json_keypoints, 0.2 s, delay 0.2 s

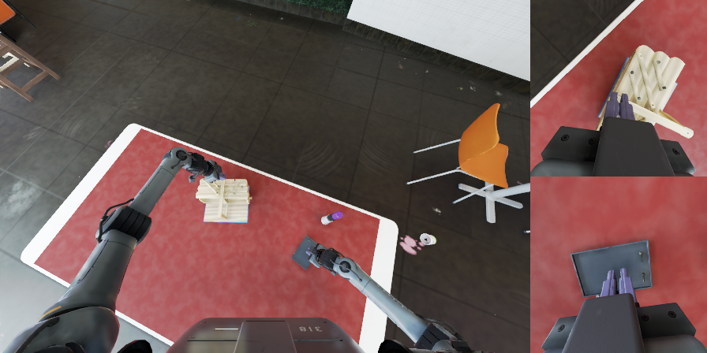R 184 -237 37, 13 17 -98, 79 -62 0, 10. L 547 221 193, 9 -32 -94, -97 -26 0, 6. Base. Head 0 69. Camera 216 0 1049, 36 0 -93, 0 -100 0
{"right": {"points": [168.1, -257.1, 153.7, 172.4, -227.7, 36.5, 195.8, -246.0, 36.5]}, "left": {"points": [536.9, 259.2, 306.6, 534.7, 217.8, 193.3, 560.0, 224.6, 193.3]}, "base": [0.0, 0.0, 0.000], "head": [-0.001, 1.200]}

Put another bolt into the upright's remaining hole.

{"right": {"points": [168.6, -257.6, 143.1, 173.0, -228.1, 25.9, 196.5, -246.5, 26.0]}, "left": {"points": [536.1, 259.1, 301.1, 536.9, 218.5, 187.8, 556.3, 223.7, 187.8]}, "base": [0.1, 0.0, 0.000], "head": [0.001, 1.199]}
